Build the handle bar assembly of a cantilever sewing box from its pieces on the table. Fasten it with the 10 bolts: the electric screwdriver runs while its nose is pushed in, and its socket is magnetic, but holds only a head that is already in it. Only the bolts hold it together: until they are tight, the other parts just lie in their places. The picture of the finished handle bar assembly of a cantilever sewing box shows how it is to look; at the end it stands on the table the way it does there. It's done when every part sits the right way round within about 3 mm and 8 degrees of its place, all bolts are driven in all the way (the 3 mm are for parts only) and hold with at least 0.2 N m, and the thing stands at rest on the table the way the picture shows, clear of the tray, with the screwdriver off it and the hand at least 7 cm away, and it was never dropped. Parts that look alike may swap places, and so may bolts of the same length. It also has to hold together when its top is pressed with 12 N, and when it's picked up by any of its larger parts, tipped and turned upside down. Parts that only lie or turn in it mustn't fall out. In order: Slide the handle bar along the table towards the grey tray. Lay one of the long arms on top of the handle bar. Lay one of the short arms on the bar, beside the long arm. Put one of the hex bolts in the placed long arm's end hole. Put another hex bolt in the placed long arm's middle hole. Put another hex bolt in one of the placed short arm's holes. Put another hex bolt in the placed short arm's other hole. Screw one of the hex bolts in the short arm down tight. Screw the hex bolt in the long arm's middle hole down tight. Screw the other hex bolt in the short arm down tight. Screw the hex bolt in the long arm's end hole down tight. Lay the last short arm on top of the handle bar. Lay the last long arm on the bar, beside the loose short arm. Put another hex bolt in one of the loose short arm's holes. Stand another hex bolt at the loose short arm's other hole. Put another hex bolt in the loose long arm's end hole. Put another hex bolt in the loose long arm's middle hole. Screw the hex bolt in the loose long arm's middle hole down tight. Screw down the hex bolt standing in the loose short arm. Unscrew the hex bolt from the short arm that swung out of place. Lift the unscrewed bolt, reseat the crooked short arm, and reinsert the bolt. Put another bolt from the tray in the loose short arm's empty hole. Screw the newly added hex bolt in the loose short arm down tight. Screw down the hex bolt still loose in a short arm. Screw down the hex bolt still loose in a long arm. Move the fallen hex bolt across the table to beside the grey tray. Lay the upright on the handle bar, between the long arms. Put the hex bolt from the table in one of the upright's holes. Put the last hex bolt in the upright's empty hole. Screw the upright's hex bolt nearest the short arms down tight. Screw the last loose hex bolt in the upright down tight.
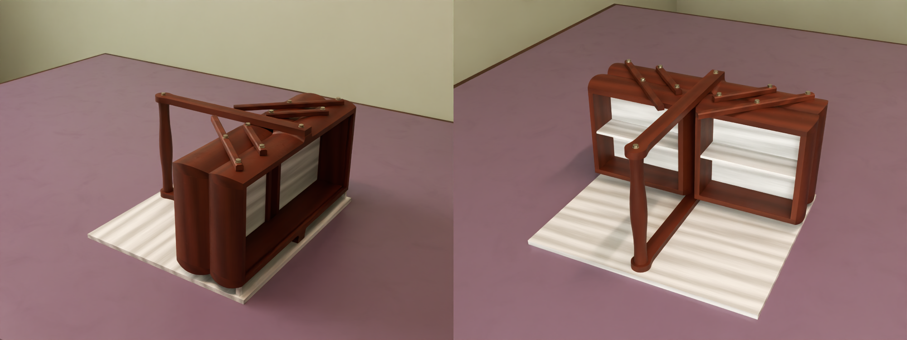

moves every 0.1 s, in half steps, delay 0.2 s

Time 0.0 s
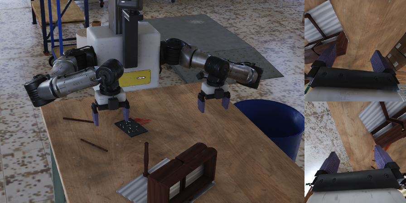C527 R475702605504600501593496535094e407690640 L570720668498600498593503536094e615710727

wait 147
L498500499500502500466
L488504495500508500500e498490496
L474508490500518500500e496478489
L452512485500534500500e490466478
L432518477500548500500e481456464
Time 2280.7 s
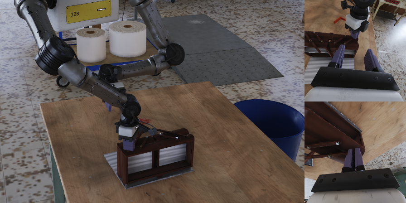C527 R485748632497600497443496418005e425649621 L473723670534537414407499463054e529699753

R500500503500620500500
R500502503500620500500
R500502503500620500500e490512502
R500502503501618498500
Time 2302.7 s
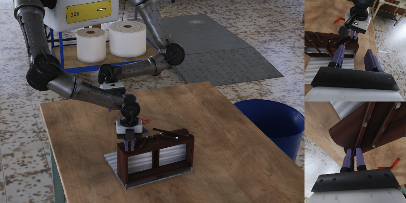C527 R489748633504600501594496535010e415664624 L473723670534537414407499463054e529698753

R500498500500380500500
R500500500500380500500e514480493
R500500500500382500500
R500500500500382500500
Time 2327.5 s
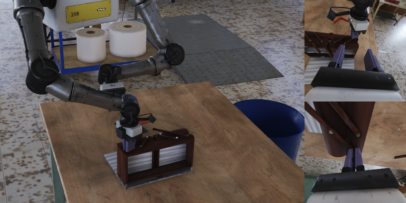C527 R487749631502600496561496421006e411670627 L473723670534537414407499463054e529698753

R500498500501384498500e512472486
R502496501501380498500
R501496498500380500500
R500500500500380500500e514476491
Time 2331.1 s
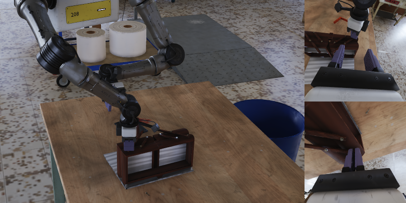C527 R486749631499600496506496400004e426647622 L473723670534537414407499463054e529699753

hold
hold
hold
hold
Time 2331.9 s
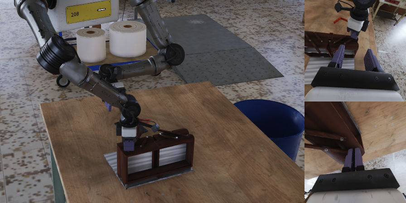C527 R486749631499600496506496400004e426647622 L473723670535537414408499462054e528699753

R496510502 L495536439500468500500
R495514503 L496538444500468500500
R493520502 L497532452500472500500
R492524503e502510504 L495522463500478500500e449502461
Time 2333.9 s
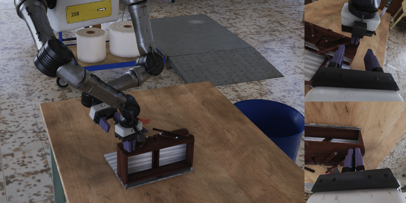C527 R485749632498600498424497435005e424650621 L472734651562537431426499433054e505703737

R485534505 L505508494
R483538507 L512512486
R482540508 L519514479
R482544508 L522516474
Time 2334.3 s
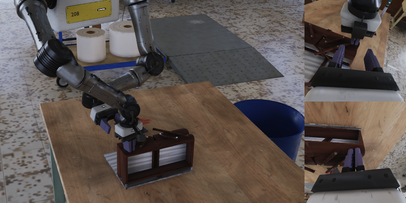C527 R485749632498600498424497435005e424650621 L474736648562537431426500433054e505703736

R481546510 L522518474
L523518477502500501500
L523516477
L519514482
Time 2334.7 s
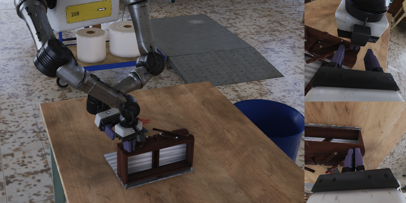C527 R485749632498600498424497435005e423650621 L479738642562537431426499433054e505701733

L512510486
L508506494
L504506495500500500460
L503506500500500500460
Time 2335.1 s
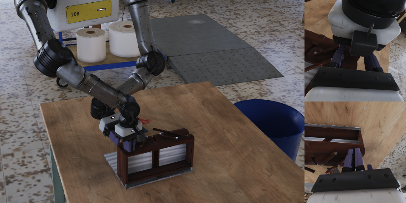C527 R485749632498600498424497435005e423650621 L483740637562537431426499433054e506700731

L500504500500500500460
hold
hold
L496502507502500501460
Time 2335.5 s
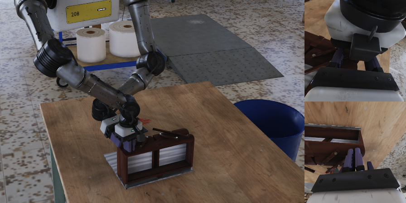C527 R485749632498600498424497435005e423650621 L484741636562537431426499433043e505700730

L496502507502500501462
hold
hold
hold
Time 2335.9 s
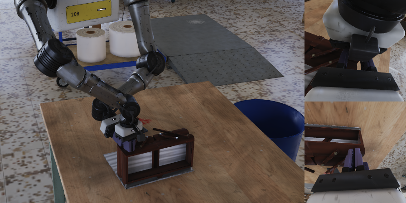C527 R485749632498600497424496435005e424650622 L484741636562537431426500433032e506700730

hold
hold
hold
hold
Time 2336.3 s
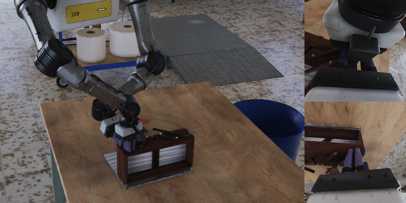C527 R485749632498600497424496435005e424650622 L484741636562537431426500433032e506700730

hold
hold
R481548510502502501500 L498502506500502500500
R481548510502514501500e504524511 L499502507500514500500
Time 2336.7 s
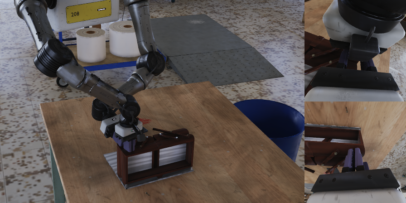C527 R485749632498600497424496435005e424650622 L484741636562537431426500433032e506700730

R481548510502530504500 L501502508500528500500
R481548510502536504500 L502502510499536502500
R481548510503538503500 L503502508500538500500
R481546510503538503500 L502502507500538500500
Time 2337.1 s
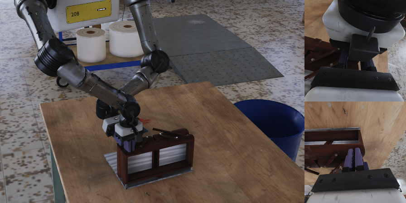C527 R485749633497600498412496452004e424650622 L484741637546537420414499450032e513699733

R481546510503538503500 L502502507500538500500
R481546510503538503500 L502502507500536500500
R481548510503538500500 L502502507500536500500
R481548510503538500500 L502502507500538500500
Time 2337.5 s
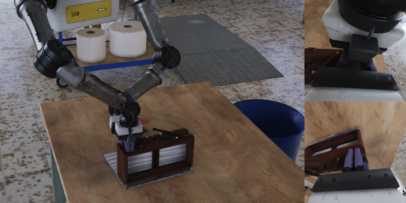C527 R485749633496600499403496475004e423651622 L485741637526537411404500472032e525694736

R481548510503538503500 L503502505499538502500e548470503
R481548510503538503500e498528511 L503502505499538502500
R481548510503538500500 L505500504499538502500
R481548510503538500500 L505500504500538500500
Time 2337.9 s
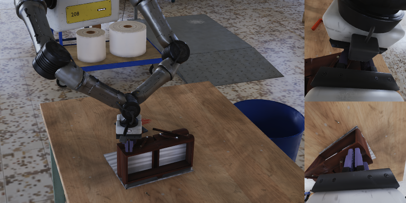C527 R485749634496600500400496505004e422652622 L487741637497537407400500503032e535688736

R482548511503538500500 L505500504499538502500
R482548511503538500500 L505500504499538502500
R482548511503538500500 L503500503499538502500
R482548511503538500500 L503500503500536503500
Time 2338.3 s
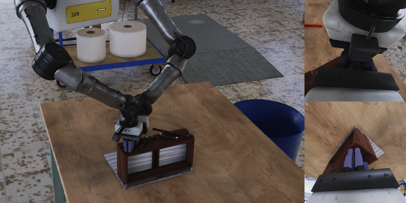C527 R486749634497600501406497533005e421653622 L488741637471537412405500531032e540685738

R482548511503538500500e498528511 L503500503500536500500
R482548511501538498500 L505500504500536500500
R482548511500536500500 L506500502499534502500
R482548511502524501500 L505500504499522504500
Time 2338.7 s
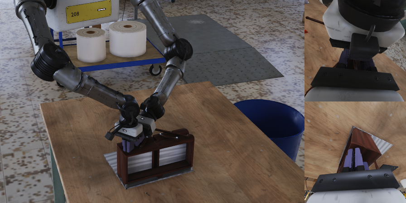C527 R486749634498600503416497555005e420654622 L489741637451538422416500554032e534693744

hold
hold
hold
hold
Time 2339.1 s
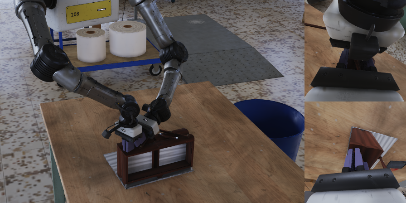C527 R486749634498600503423496563004e420655622 L489741636443538427422500562032e531694744

L502500504500498503522
hold
hold
hold
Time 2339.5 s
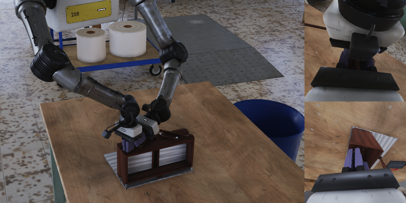C527 R486749634498600503423497563005e420655622 L490741636443537427421499562042e531694744

L498504509500500500500
hold
L498502506
hold
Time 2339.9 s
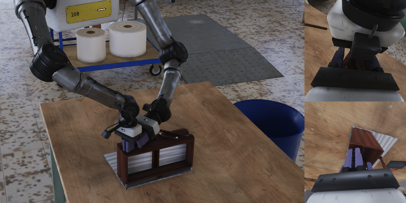C527 R486749634499600503423497563005e420655622 L490741636443537427421500562054e531694744

R485546511 L501500508
R486540509 L505498515
R488534508 L513492525
R491528508 L521484534
R493522508 L528480538
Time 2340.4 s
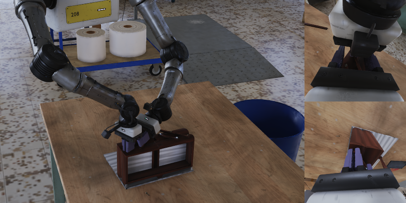C527 R486749634499600503423497563005e420655622 L491739638443537427421500562054e533694746

R498514506 L529478539
R500508506500500503514 L526480537
R502502504499500502507 L523482534
R505498504500500500500 L519486527
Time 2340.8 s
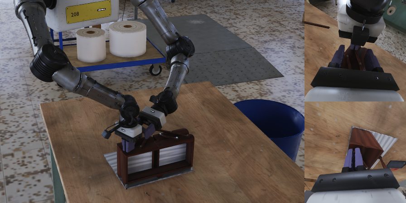C527 R486749634498600503423496564005e420655622 L498734647443537427421500561054e541690754

R505494504 L513492519
L506496508
R498498499
hold
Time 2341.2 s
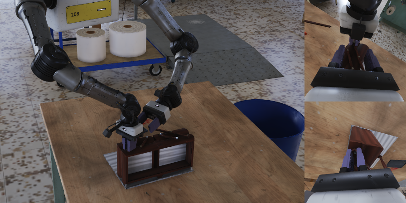C527 R487748635498600503423496563012e420654622 L501732650443537427421499561054e544688758

hold
hold
hold
hold
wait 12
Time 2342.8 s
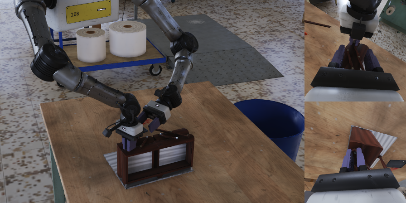C527 R487748635498600503423496563012e420654622 L501732650443537427421499562054e544688758

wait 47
R500494500 L500498506500496500500
R500480500 L497490516500488500500
R500472497500498500505 L496486523500484500500
R500476494500494500500 L497486521500484500500
R497480492500492500500 L491486516500488500500
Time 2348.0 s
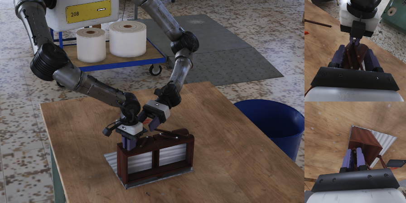C527 R487745635498600503423496563012e420652620 L500731653447537424418499557054e547686761

R498482490500490500500 L488486514500488500500
R498482490500490500500 L495488517499488502500
R498482490500492500497 L504488520499488502500
R495484493502492501500 L497492524503488500500e528446468
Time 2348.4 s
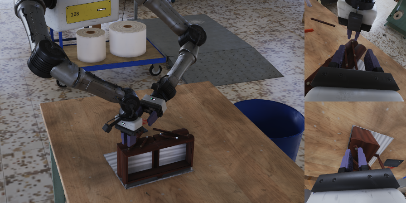C527 R486740632498600503418497557017e418649619 L499727657456536418412500547054e557673756

R495484490502490501500 L497490519501486498500
R500476482500482500507 L501482520501482498488e517462480
R495462466500462500500e492464485 L506468535505466497500
R492450448500444500500 L524450542512452492500
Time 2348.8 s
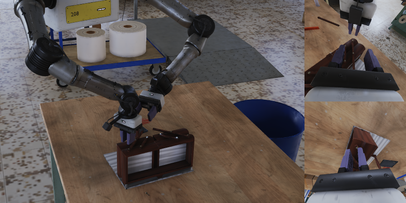C527 R485736630497600503413496550014e417646617 L498725662466537414407499537054e562663751

R492442437500436500500 L549440535522446487500e526434486
R491442441500434500500 L567434524529444485500
R490440438500434500500 L579430516534448485500
R490440438500434500500 L583430515540452488500
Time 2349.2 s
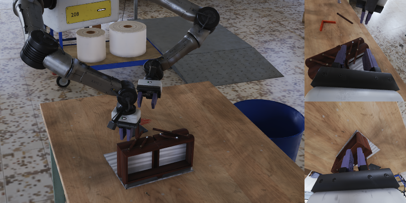C527 R483726619496600502401496513014e413637613 L505714669498548413400504504042e567650748

R489446440500438500500 L580428512542458492500
R492452445500444500500e485468492 L574428512545464497500
R492462455500452500500 L573430514547468504500
R497468468500462500500 L573428514549472511500
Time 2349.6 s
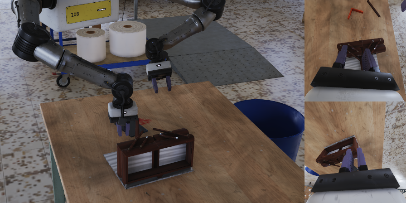C527 R480713605496600500406496466014e408630611 L522699673529571436405515474042e572630745

R497480479500476500500 L570428514548480518500
R498490487500486500500 L566426513547488525500
R498496496 L562426512543494533500
L556430509536500535500
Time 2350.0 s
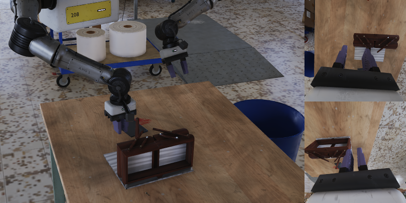C527 R479707598496600499417496444014e407628611 L537684677530591471409519464042e573610751

L544440507529502531500
L533456505523500523500
L523472504515500516500
L513484503509500511500
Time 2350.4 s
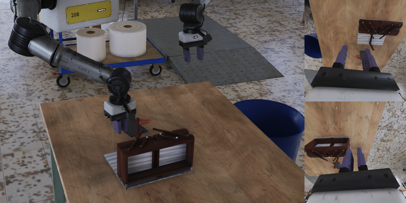C527 R479707598497600499418496443014e407628611 L548669679508600496406506467042e573604755

L507494501505500504500
hold
hold
hold
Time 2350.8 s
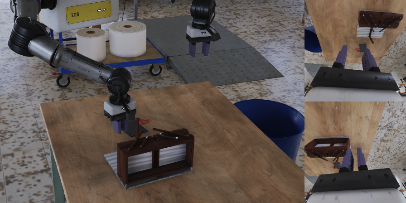C527 R479707598497600499418496443014e407628611 L551666679502600503405502467042e573604755

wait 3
B500500508
B500500525
B500500543
B500500554
